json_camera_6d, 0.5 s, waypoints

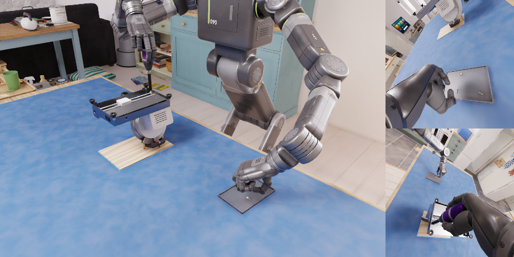R -154 -245 1070, 2 88 48, 42 43 -80, 28, tips 17 27 125, 24 70 125, 6 69 125, -10 43 56, -22 42 51. L 160 179 882, -3 87 50, 94 20 -29, 4, tips 18 -33 106, 18 -61 107, 6 -43 74, -10 -40 66, -21 -39 59. Base. Camera 621, 0 -87 -49
{"right": {"position": [-0.154, -0.245, 1.070], "rotation": [0.908, -0.217, 0.359, 0.419, 0.427, -0.801], "gripper": 0.028, "thumb": [0.017, 0.027, 0.125], "index": [0.024, 0.070, 0.125], "middle": [0.006, 0.069, 0.125], "ring": [-0.010, 0.043, 0.056], "little": [-0.022, 0.042, 0.051]}, "left": {"position": [0.160, 0.179, 0.882], "rotation": [0.348, -0.457, 0.819, 0.937, 0.200, -0.287], "gripper": 0.004, "thumb": [0.018, -0.033, 0.106], "index": [0.018, -0.061, 0.107], "middle": [0.006, -0.043, 0.074], "ring": [-0.010, -0.040, 0.066], "little": [-0.021, -0.039, 0.059]}, "base": [0.000, 0.000, 0.000]}

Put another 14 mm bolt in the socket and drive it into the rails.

{"right": {"position": [-0.155, -0.236, 1.075], "rotation": [0.908, -0.217, 0.358, 0.419, 0.427, -0.801], "gripper": 0.013, "thumb": [0.020, 0.060, 0.112], "index": [0.022, 0.054, 0.120], "middle": [0.005, 0.054, 0.120], "ring": [-0.010, 0.044, 0.056], "little": [-0.022, 0.042, 0.051]}, "left": {"position": [0.160, 0.179, 0.882], "rotation": [0.348, -0.457, 0.819, 0.937, 0.200, -0.287], "gripper": 0.003, "thumb": [0.018, -0.034, 0.106], "index": [0.018, -0.060, 0.107], "middle": [0.006, -0.043, 0.074], "ring": [-0.010, -0.040, 0.066], "little": [-0.021, -0.039, 0.058]}, "base": [0.000, 0.000, 0.000]}
